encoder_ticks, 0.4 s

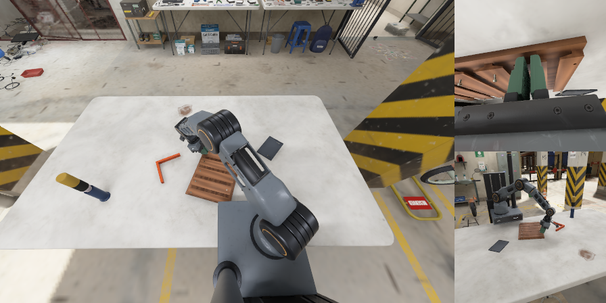R joints -38 59 74 -13 65 153, 478 278 34, -11 -36 -93, 96 -29 0, 6. Torso joints 478. Base. Camera 10 165 733, 55 -2 -83, -3 -100 0
1612,2720,2894,1896,2787,3791,6,478,0,0,2048

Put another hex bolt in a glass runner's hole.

1613,2721,2893,1897,2787,3790,21,478,0,0,2048
